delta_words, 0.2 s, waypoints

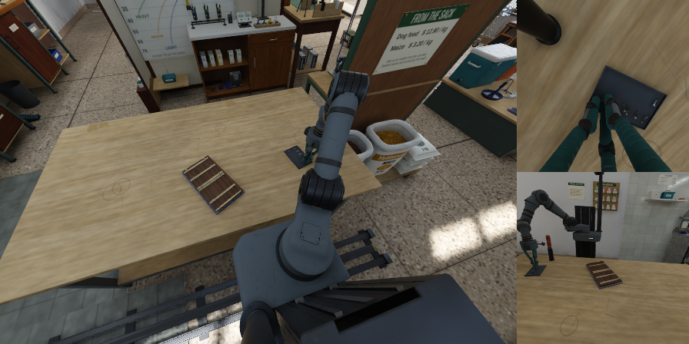R 270 755 597, -8 100 -1, -99 -8 -13, 12. Base. Camera 778, 0 83 56, 100 0 0

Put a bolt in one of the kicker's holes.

R down 4 away 1 tipaway 0 B500501500
